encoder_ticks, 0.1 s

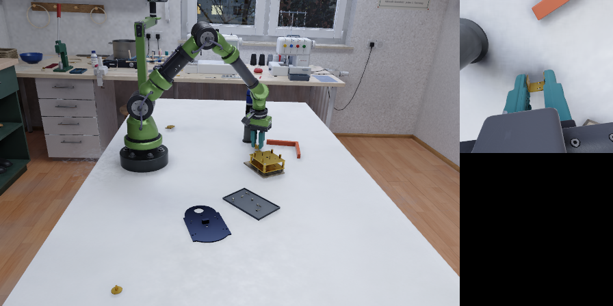R joints -3 37 18 102 -23 45 -47, 428 139 22, 5 7 -100, 87 -49 1, 20. Camera 222 -1189 571, 7 91 -41, 100 -5 4
2018,2474,2250,3203,1782,2564,1515,20

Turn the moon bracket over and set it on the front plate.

2022,2458,2255,3199,1782,2588,1504,18
